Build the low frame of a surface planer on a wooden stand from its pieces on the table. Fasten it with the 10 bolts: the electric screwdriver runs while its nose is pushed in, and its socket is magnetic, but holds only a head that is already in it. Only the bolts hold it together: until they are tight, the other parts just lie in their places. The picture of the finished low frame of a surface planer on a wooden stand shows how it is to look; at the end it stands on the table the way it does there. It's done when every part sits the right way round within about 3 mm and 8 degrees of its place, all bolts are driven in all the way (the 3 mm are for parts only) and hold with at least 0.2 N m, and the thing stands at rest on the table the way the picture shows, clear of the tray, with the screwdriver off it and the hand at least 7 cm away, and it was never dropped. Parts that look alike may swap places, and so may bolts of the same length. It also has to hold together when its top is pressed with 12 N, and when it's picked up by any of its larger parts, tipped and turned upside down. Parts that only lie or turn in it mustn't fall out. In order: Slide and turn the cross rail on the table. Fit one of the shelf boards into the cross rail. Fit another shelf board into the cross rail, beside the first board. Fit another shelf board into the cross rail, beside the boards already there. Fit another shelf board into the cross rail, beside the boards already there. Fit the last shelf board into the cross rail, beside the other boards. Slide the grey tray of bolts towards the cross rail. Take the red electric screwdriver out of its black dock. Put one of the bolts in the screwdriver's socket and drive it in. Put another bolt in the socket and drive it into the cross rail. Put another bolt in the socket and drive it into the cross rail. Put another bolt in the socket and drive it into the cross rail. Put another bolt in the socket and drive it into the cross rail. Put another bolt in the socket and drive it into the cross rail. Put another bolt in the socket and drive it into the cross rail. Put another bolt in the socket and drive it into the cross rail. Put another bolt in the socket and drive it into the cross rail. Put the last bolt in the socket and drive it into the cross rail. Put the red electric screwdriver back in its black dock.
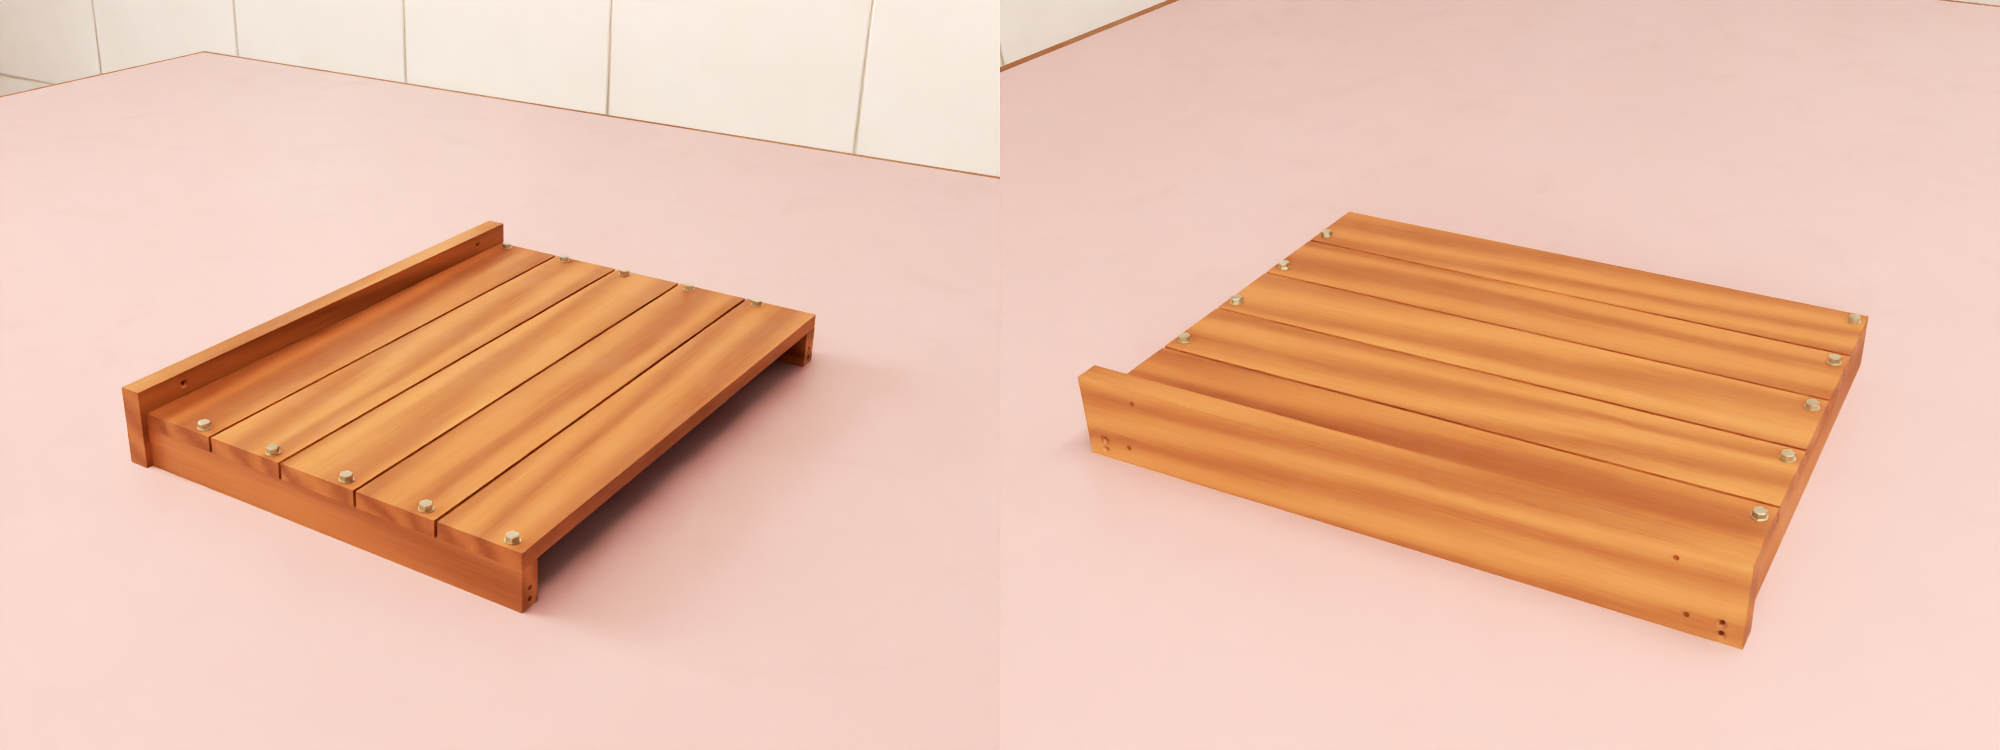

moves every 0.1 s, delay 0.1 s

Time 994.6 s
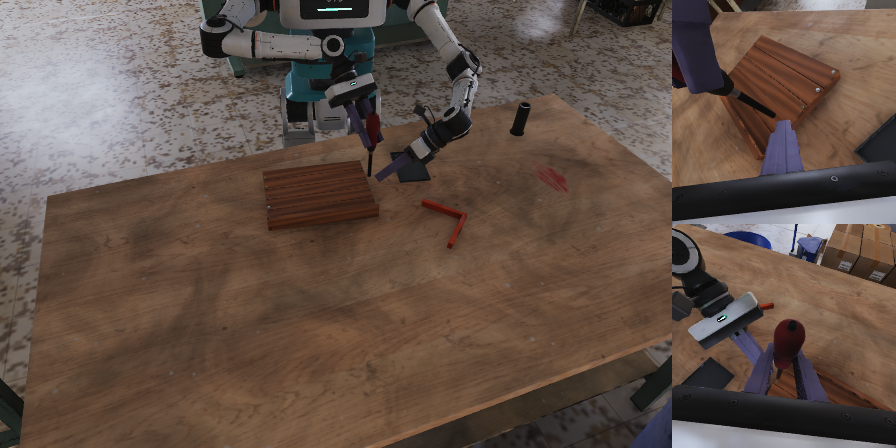C546 R523686509541570441417500444029e421634554 L527718513429570500540540582000e595672585

L504501511490513493500
L504502511490513494500
L504502511490514494500
L504502511490514494500
L504501511490514494500
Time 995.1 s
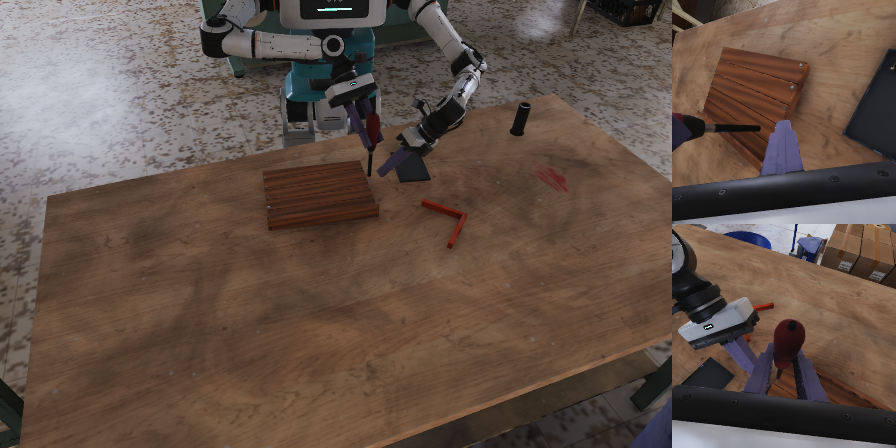C546 R523686509541570441417500444029e421634554 L529718519438579502564549559000e598670587

L506501511491514494500
L505500510491514494500
L505501510492515494500
L505501511492515494500
L504500511492515494500
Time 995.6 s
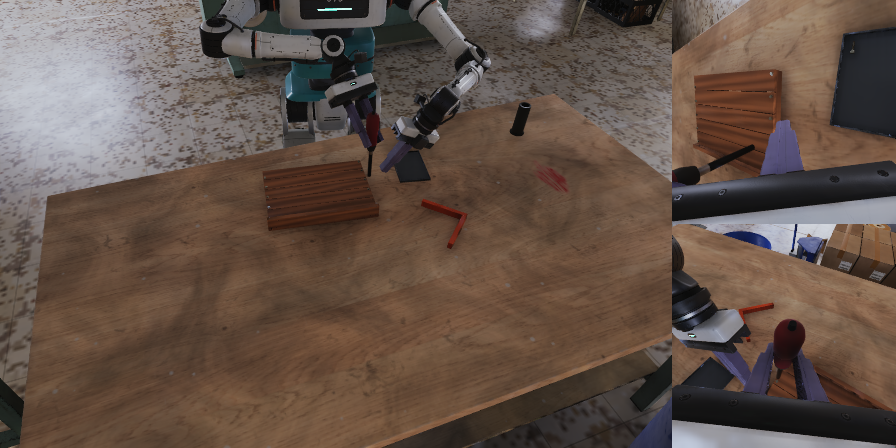C546 R523686509541570441417500444029e421634554 L532719525449586503582548530000e602669589

L504500512492515494500e507493502
L505500512492515494500
L504500512493516494500
L504501512493516494500
L504500511493516494500
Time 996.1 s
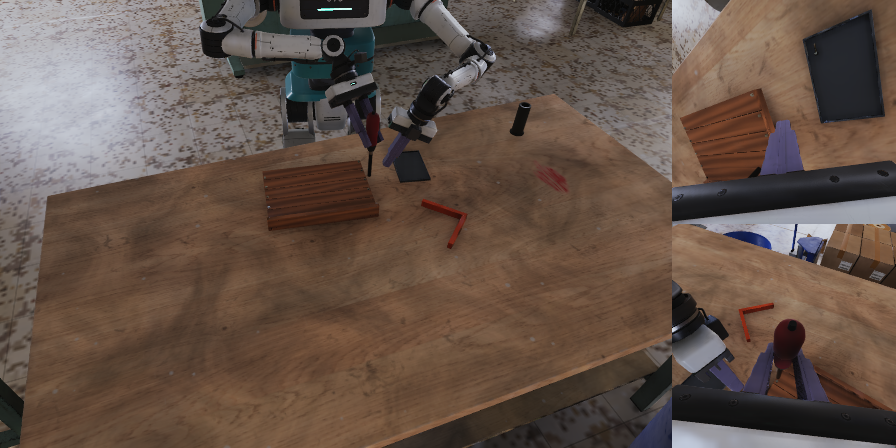C546 R523686509541570441417500444029e421634554 L535719531460591503591540496000e605666590

L504500512494516494500
L504500512495516495500
L504501512495516495500
L504501512495517494500
L504501511495517494500
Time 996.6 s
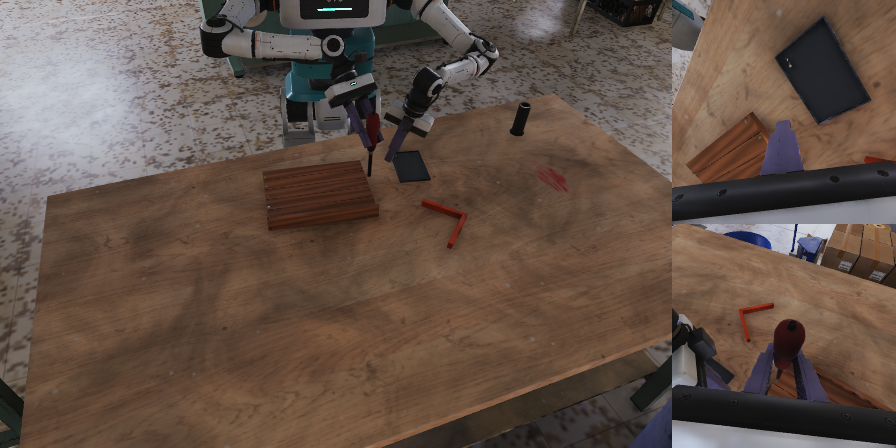C546 R523686509541570441417500444029e421634554 L537720538470595502589528464000e607665591

L504501511495516495500
L504501512496517495500
L505500512496517495500
L506500512497517495500
L506500512497517495500
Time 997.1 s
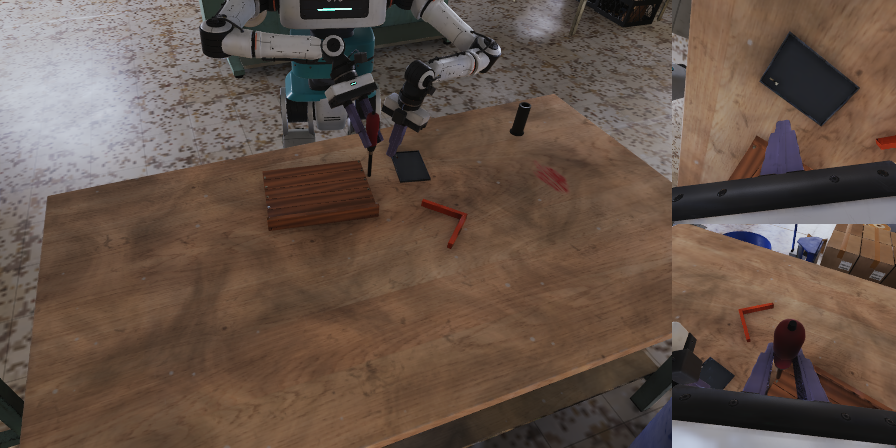C546 R523686509541570441417500444029e421634554 L540720544481598501574515435000e609663592

L505500512497517495500
L505500512498517495500
L505501512498518496500
L504501512498518496500
L504501513499517496500
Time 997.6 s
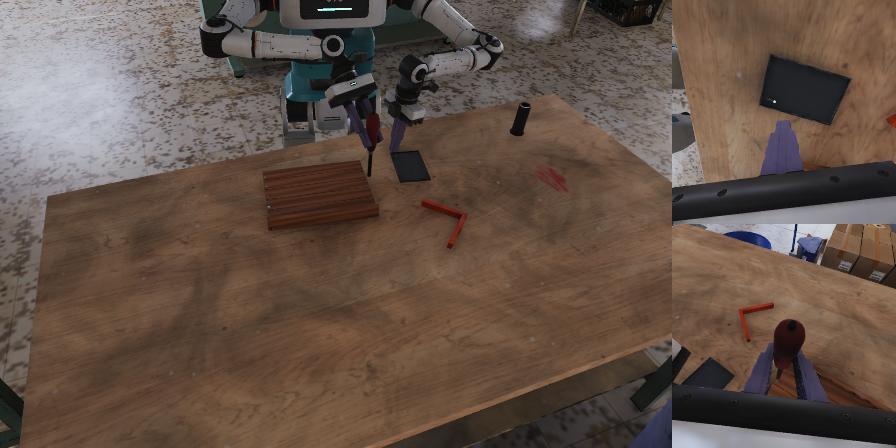C546 R523686509541570441417500444029e421634554 L543720551490599501549506413000e611661593

L503500512499517496500
L504501513499518496500
L504503512499516496500
L503505509499514497500
L502508507500510498500
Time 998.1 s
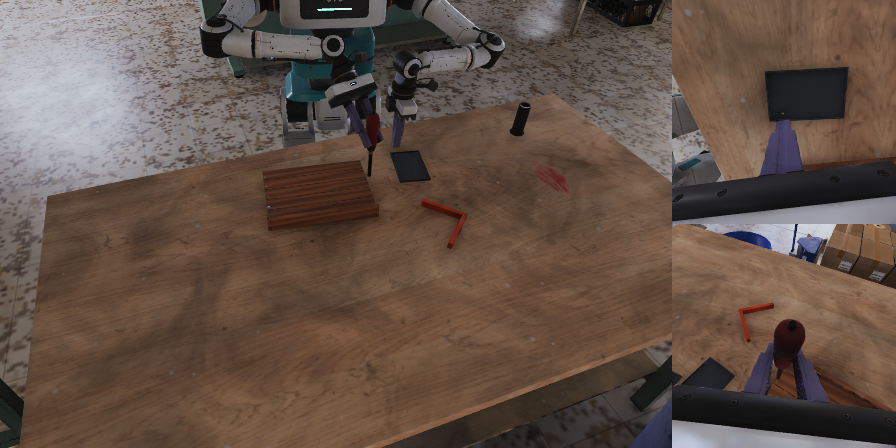C546 R523686509541570441417500444029e421634554 L545721557498600500519501402000e612661594

L501511505500506498500
L500512503500503499500
L499509502
L499505501500500500500
hold
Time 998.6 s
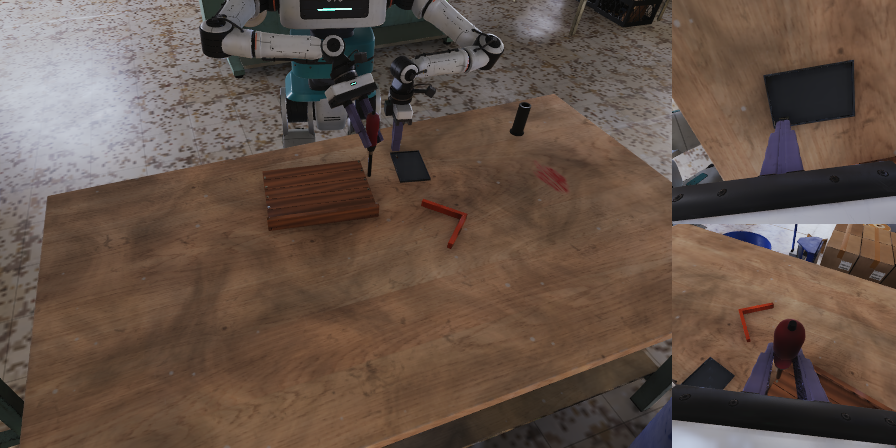C546 R523686509541570441417500444029e421634554 L545727559500600500510500401000e612662595

hold
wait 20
L500501500
L500502499
L501504499
L501507499
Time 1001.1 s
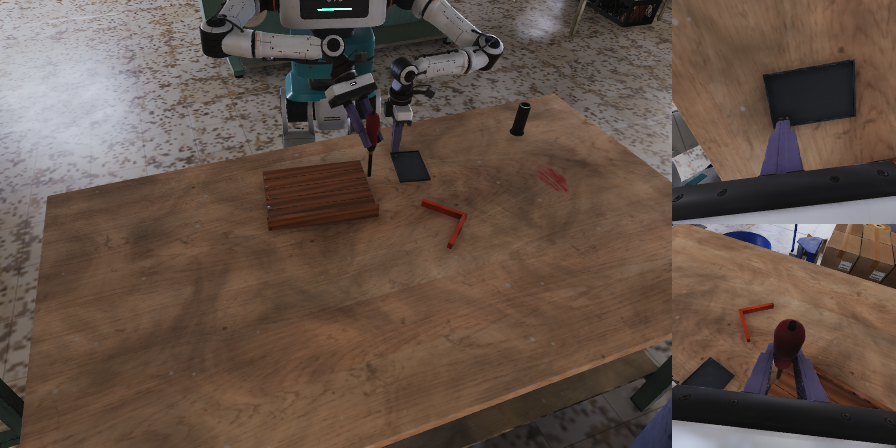C546 R523686509541570441417500444029e421634554 L545727559500600500510500401000e611663595

L501509500
L500509501
L500508501
L500505500
L501503499
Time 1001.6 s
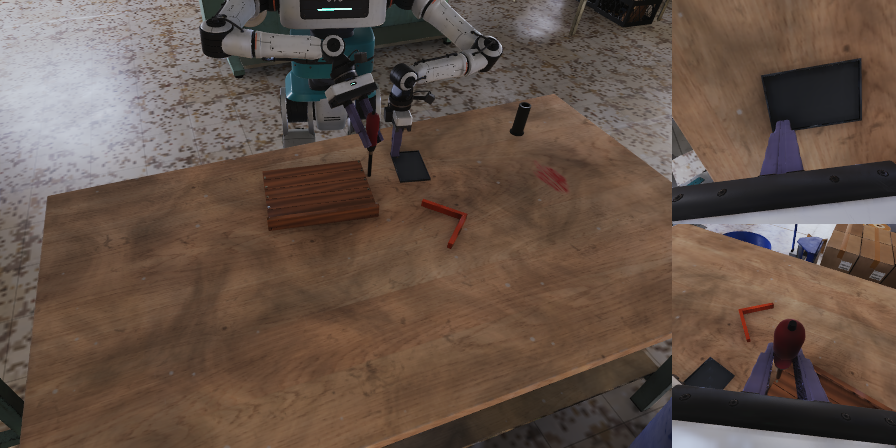C546 R523686509541570441417500444029e421634554 L545732559500600500510500401000e611664596

L503502500
L505502501
L507501502
L508501502e506494504
L507501501
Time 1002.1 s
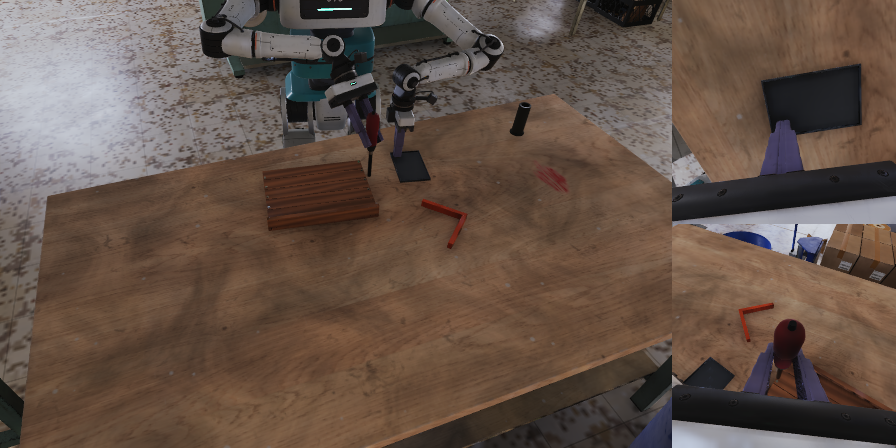C546 R523686509541570441417500444029e421634554 L547732559500600500510500401000e612664597

L506501501
L504500501
L502497501500500500509
L501494501
L500491502
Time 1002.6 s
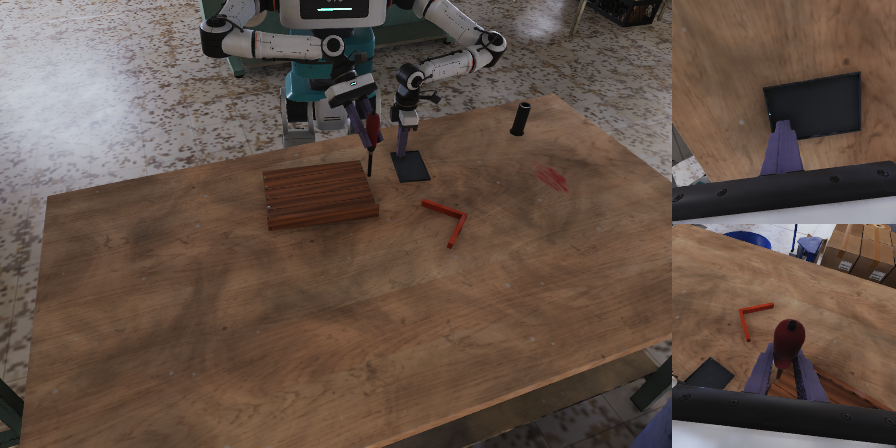C546 R523686509541570441417500444029e421634554 L550731559500600500510500401000e614662598

L499489504
L499490504
L499492504
L499495503
L500498501
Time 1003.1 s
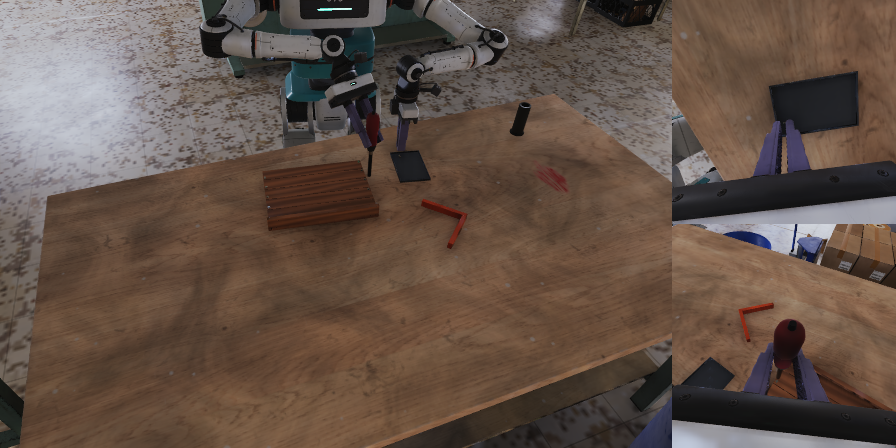C546 R523686509541570441417500444029e421634554 L549726561500600500510500401008e615660598

hold
hold
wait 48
R500497500 L500498500
R500494500 L500496500
R499489498500499500500 L500493499500501501500
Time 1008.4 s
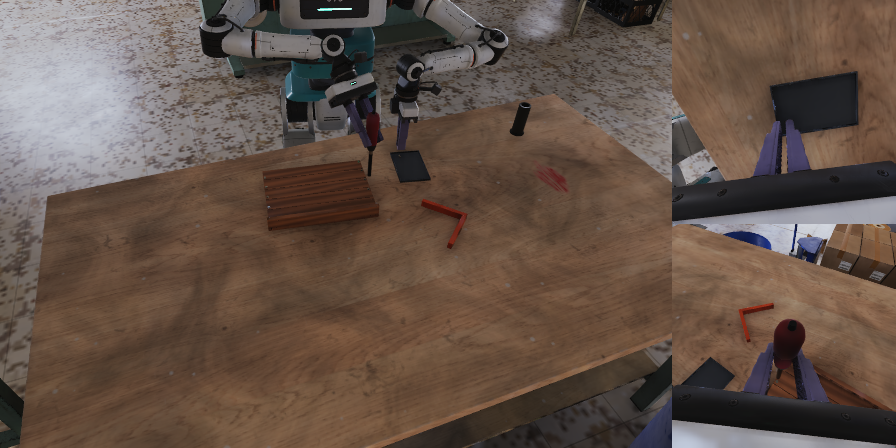C546 R523685509541570441417500444029e421634554 L550726561500600500510500401008e615660598

R500482496500497500500 L500491500501504501500
R501477492500494499500 L500491500502508502500
R503477487499491499500 L499493500502512503500
R505479484499488500500 L499495500502514503500
R506483484500488500500 L499497500503516503500
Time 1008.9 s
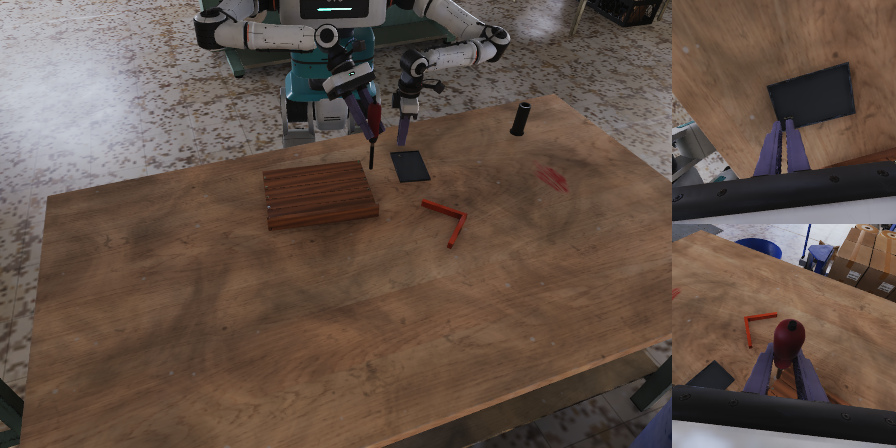C546 R524675504547569446424500435029e418629554 L549722561496600503496503400008e616658598

R505487487500490500500 L499499500503517504500
R502491491499493500500 L499500500503517504500
R501493495499496499500 L499499501503517503500
L498499501503517503500
L499499501503517504500
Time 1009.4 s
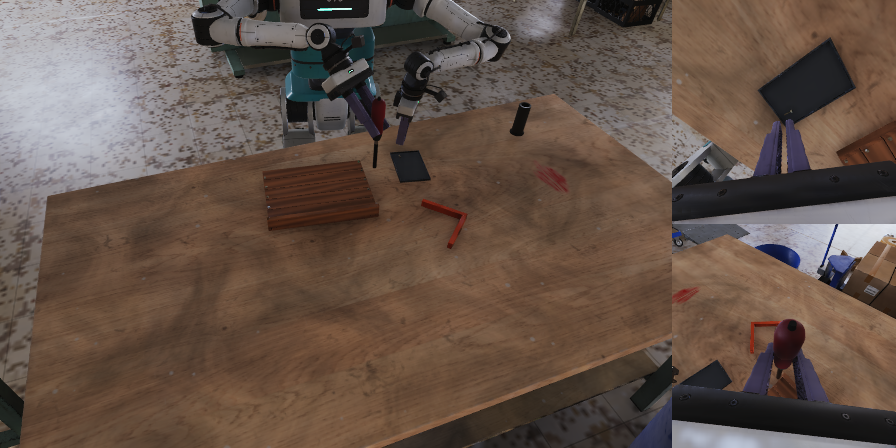C546 R525669499555569453434501424029e417627554 L549721561492599511463507407008e616657597

L499498501503517504500
L499498500502516504500
L499499500502517504500
L500499500503517504500
L500499500503517503500
